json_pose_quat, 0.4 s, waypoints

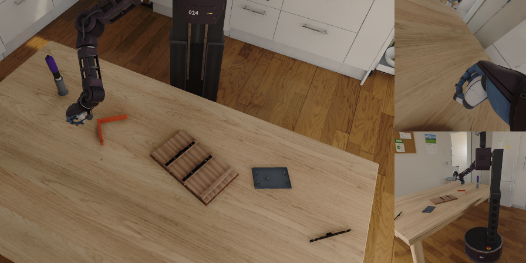R 390 -492 71, 0 0 -100, -6 -100 0, 0, tips 15 34 90, 16 45 91, 6 38 53, -9 36 47, -19 36 42. Base. Camera 1300 -68 1208, -62 5 -79, 0 100 6
{"arm": {"position": [0.390, -0.492, 0.071], "rotation": [0.001, -0.999, 0.032, 0.000], "gripper": 0.000, "thumb": [0.015, 0.034, 0.090], "index": [0.016, 0.045, 0.091], "middle": [0.006, 0.038, 0.053], "ring": [-0.009, 0.036, 0.047], "little": [-0.019, 0.036, 0.042]}, "base": [0.000, 0.000, 0.000]}

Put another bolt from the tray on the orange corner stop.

{"arm": {"rotation": [0.001, -0.999, 0.032, 0.001], "thumb": [0.015, 0.037, 0.089], "index": [0.016, 0.042, 0.088], "middle": [0.006, 0.037, 0.053], "little": [-0.018, 0.036, 0.042]}, "base": [-0.013, -0.045, 0.001]}
